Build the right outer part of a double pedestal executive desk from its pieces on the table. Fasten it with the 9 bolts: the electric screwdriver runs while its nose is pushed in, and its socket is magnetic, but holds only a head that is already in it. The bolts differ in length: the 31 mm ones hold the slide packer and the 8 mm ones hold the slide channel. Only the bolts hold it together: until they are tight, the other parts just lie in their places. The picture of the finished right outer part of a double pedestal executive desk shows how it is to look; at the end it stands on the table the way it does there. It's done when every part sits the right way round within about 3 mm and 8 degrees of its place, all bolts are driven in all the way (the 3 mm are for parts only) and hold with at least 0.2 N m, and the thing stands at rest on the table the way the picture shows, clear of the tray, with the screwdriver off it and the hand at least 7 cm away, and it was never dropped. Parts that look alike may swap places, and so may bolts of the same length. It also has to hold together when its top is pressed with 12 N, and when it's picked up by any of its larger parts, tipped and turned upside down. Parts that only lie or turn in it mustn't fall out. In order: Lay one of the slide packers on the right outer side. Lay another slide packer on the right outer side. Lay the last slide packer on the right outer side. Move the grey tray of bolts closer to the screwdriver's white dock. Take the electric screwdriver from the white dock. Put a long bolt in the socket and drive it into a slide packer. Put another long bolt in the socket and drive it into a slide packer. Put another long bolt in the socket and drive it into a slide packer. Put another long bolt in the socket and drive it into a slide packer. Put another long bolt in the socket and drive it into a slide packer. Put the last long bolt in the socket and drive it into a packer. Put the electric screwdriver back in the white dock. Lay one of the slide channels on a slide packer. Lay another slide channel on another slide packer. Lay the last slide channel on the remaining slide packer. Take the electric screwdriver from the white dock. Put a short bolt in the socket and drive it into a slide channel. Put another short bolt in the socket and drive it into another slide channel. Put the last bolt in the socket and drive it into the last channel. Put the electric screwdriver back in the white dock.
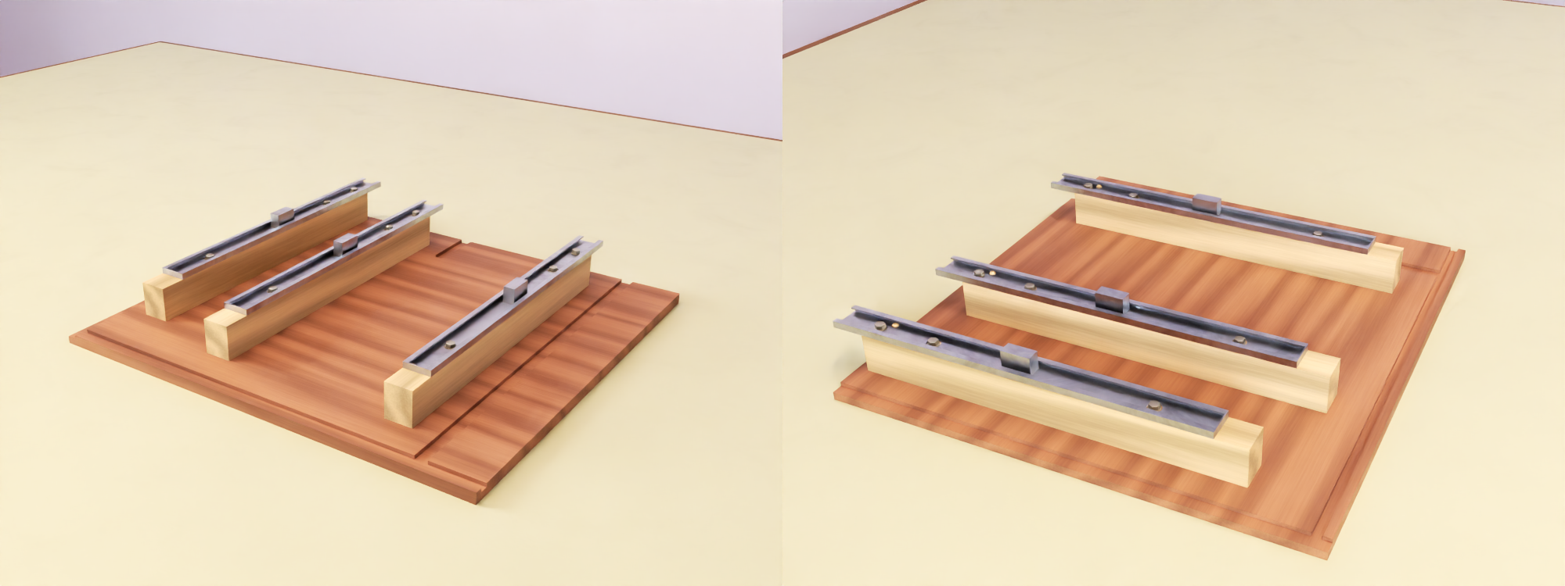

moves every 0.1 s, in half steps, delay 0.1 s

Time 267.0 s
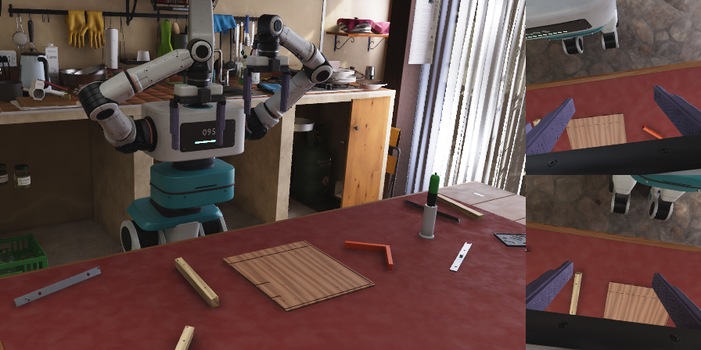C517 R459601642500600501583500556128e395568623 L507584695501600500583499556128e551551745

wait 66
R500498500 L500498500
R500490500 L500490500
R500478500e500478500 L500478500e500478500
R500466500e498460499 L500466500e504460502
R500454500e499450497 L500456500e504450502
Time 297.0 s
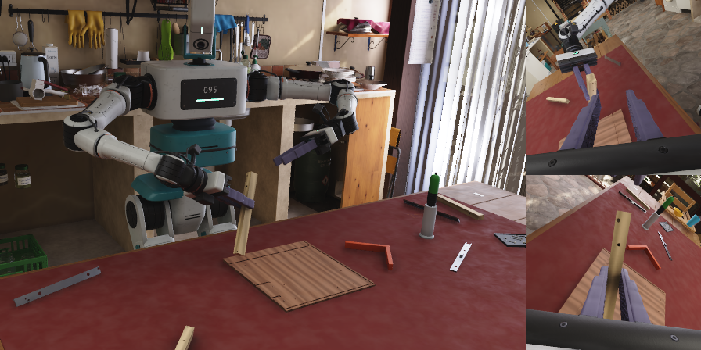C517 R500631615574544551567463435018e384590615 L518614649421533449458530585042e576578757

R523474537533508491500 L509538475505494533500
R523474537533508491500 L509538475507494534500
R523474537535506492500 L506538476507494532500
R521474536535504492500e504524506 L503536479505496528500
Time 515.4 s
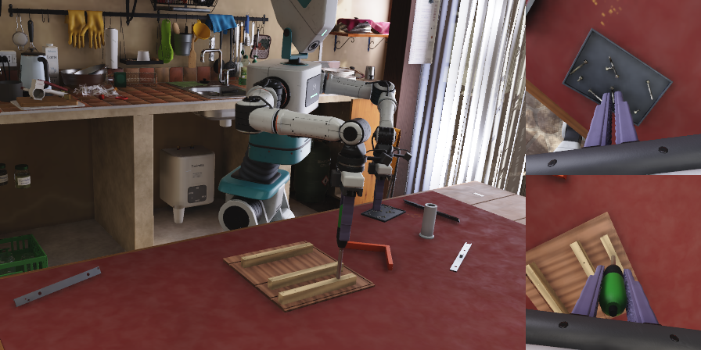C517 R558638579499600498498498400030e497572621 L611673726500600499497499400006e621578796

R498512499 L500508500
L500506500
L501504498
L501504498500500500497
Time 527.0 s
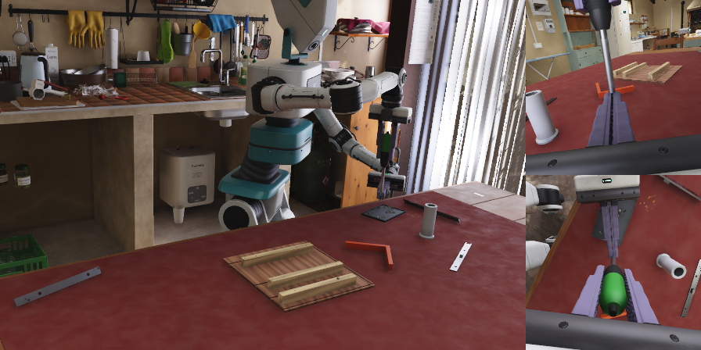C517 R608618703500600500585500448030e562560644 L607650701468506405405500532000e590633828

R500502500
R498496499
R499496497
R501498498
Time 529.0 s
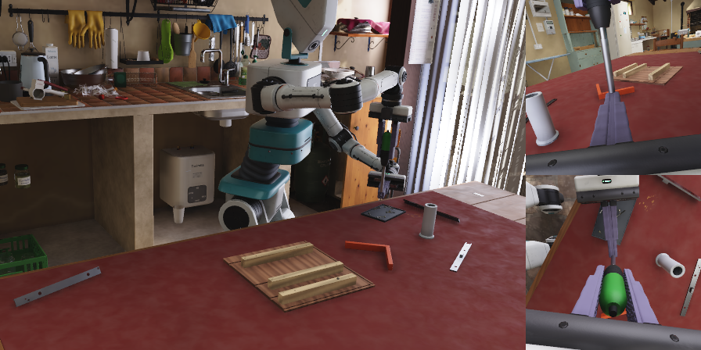C517 R608617702501600499585499448030e562560644 L607650701468505405405500532000e590633828

hold
hold
hold
L499502502
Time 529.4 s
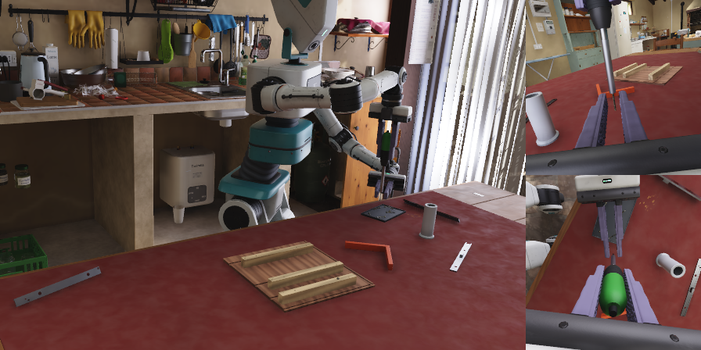C517 R608617702501600499585499448030e562560644 L607650701468505405405500532020e590633828

L502504510
R500496500 L506504520502500501500
R498494495500502500500 L508506526505500504500
R494492489500504500500 L508508526508498506497
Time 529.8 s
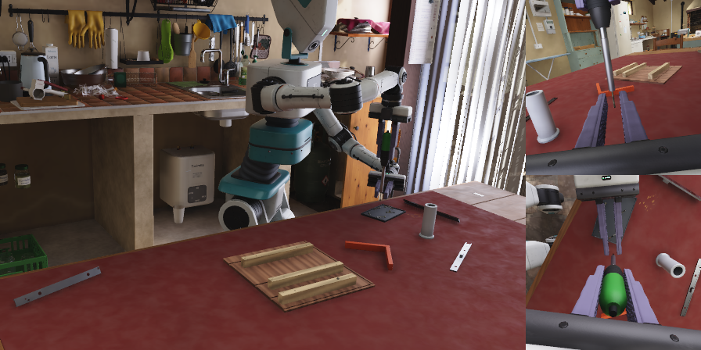C517 R608617702501600499585499448030e562560644 L608651704468506405405499532020e590632830

R487494476500506500500 L509510519514498508500
R482496463500510500500 L505508513520498514500
R475496449500514500500 L502508505525496518500
R468498439500516500500 L502508501528496520500
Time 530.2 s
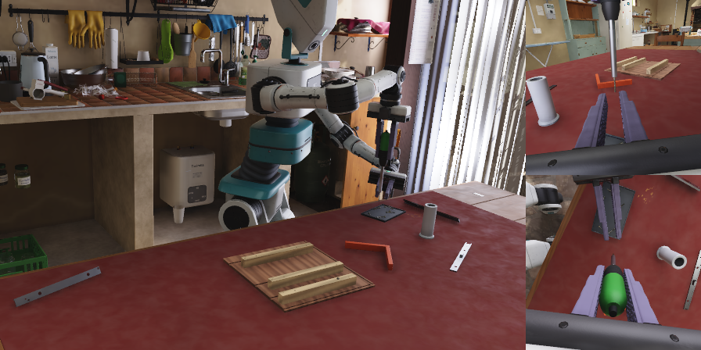C517 R605616696501600499582499443030e555560638 L610652708469515406405487529017e593628835

R464498433500518500500 L500508500528496520497
R462500428499520502500 L498508499528494520500
R461502427499522502500 L497508501528492520497
R461502425500522500500 L499506502528490520500
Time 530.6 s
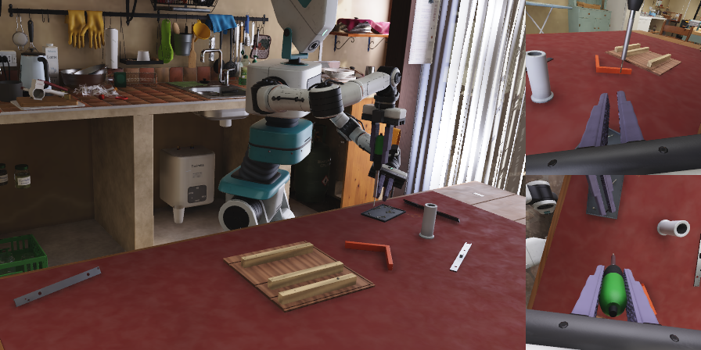C517 R597617681501600499573499431030e541562628 L610654708470531410408467520011e601620837

R461500425500520500500 L500506500528490520497e540448498
R462500428499520502500 L500508500529490518500
R462500430499520502500 L500508500529488518500
R461500427500520500500 L500506500529486518500
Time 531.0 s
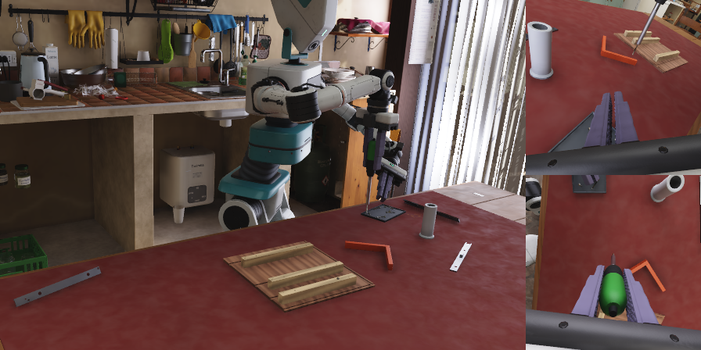C517 R588617664501600500561499420030e525565622 L610656708472546416412452503006e609608835

R460502425500520500500 L500506500529486518500
R457504426499520502500 L500506500527484517500
R457504426499520502500 L499506502527484517500
R459502426500520500500 L499506502528482515500
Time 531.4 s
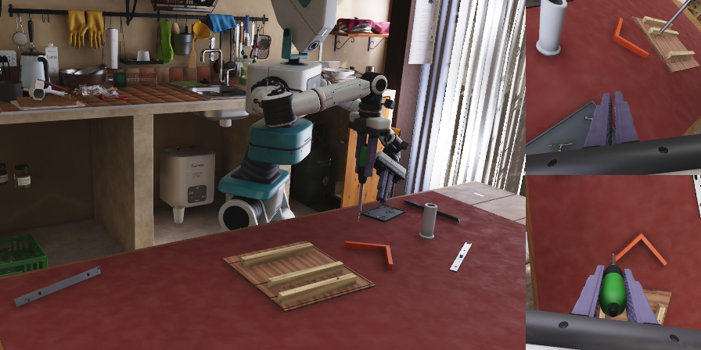C517 R579618648500600500548500412030e509567620 L610657708475559424420443482006e615598831

R460502425500522500500 L499506502528482515500
R462502424498522499500 L499506502526480514500
R461500427497520501500 L501506503527478512500
R460498429499520502500 L501504503527480512500
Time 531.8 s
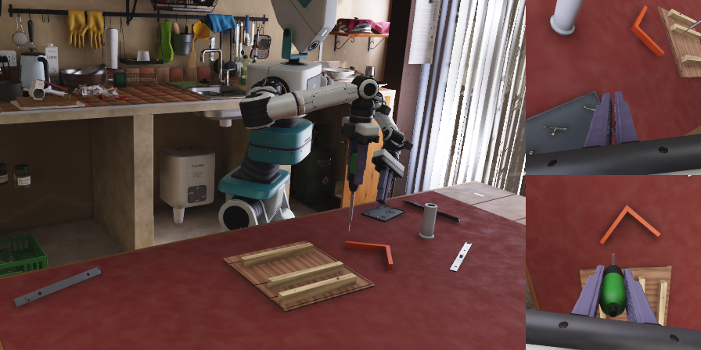C517 R570619631501600500533499405030e497569621 L610659708478572434431441459006e619589825

R460498429500520500500 L501504503527478512500
R460500429500520500500 L503506503526476510500
R458500428500522500500 L501504503527476508500
R456500427497522501500 L502504501525476509500
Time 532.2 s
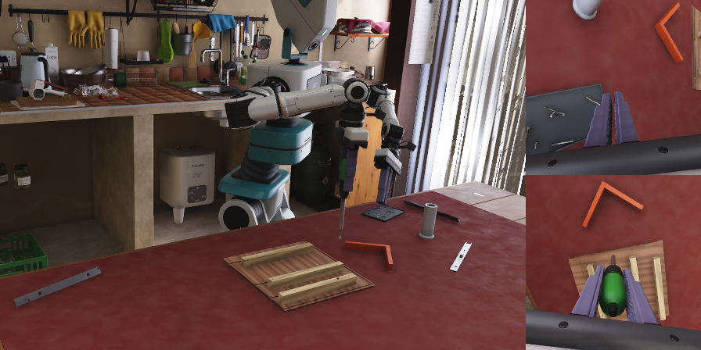C517 R561619615500600500517500402030e488570622 L610659709482582446445446436006e622582817

R456502427497520501500 L499504502525476507500
R459502426500520500500 L498504504525476507500
R461500427500520500500 L501504503524474506500
R460500429498520499500 L501504503524474504500
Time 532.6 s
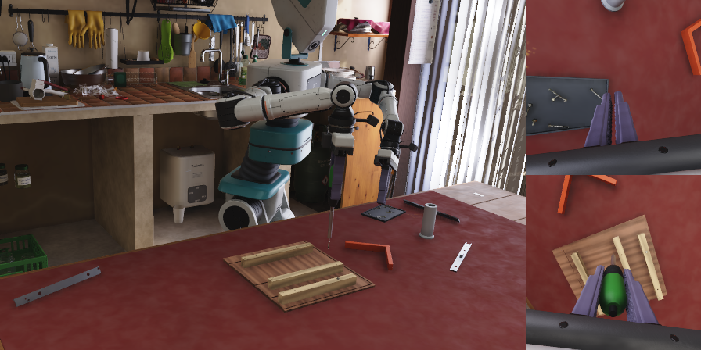C517 R552620599500600500501500400030e483571624 L611660709486590459462457418006e622578808

R460500429497522501500 L501502503523474502500
R460502429500522500500 L498502504523474502500
R461504427500520500500 L500504504523472502500
R459504426497520501500 L500504504523472502500
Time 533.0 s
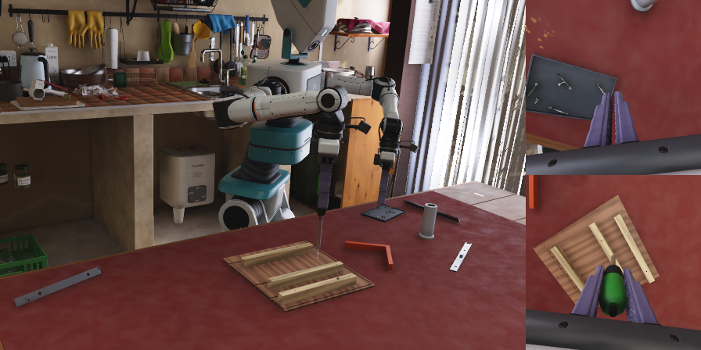C517 R543620583500600501485501401030e483571624 L611661710491596474481472406006e621574798

R459504431497520501500 L501502503522472499500
R460504433497520501500 L501502503521472497500
R464506440497518501500 L500506504520474496500
R471510452500514500500 L500508504519476497500
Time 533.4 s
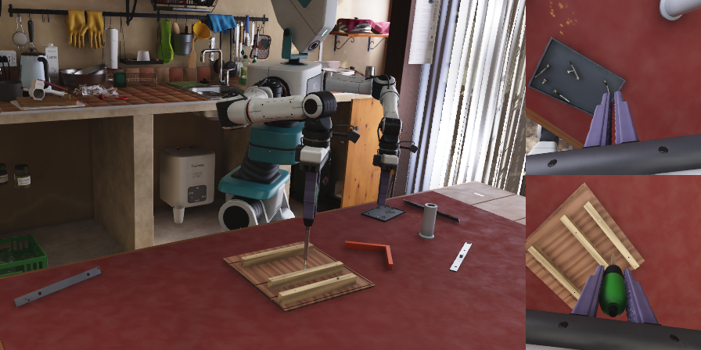C517 R533622567500600500470500405030e487570623 L611662710497599489502489401006e619571788

R481512465500510500500 L501514503514480498500
R489514475497506501500 L501522503511484496500
R495514487 L499526502507492499500
R500514496 L497528501504496500500
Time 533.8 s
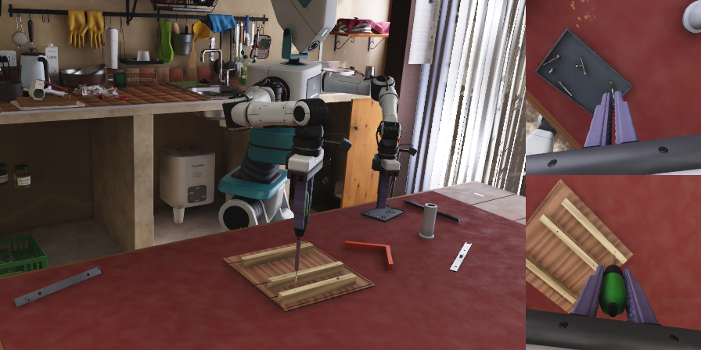C517 R529625560500600500464499407030e489571622 L611666711500600499516499401006e617573782

R503510499500500500500 L497524501
R500506500 L500516500
R502504501 L500510500
R499504502 L500508500
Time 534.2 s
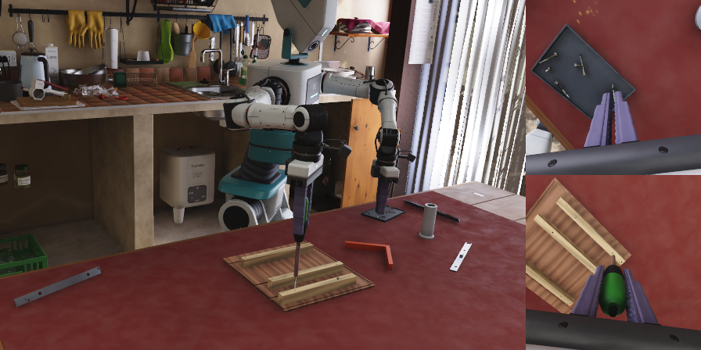C517 R530627560500600499464499407030e489571622 L611670711499600500517500401006e616575781

hold
L500502500
hold
hold
hold
